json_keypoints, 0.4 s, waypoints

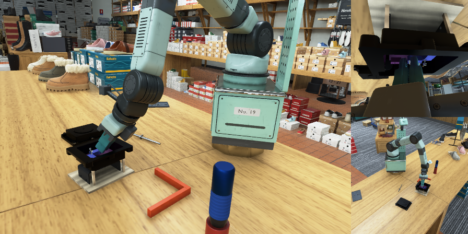R 386 299 87, 57 -15 -81, 20 98 -4, 6. Camera 81 870 389, 17 -93 -32, -98 -19 4
{"arm": {"points": [316.8, 316.7, 184.2, 382.9, 286.1, 87.9, 388.1, 311.6, 86.9]}}

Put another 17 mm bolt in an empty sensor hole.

{"arm": {"points": [317.1, 316.7, 182.9, 383.3, 287.4, 86.4, 387.9, 310.3, 85.5]}}
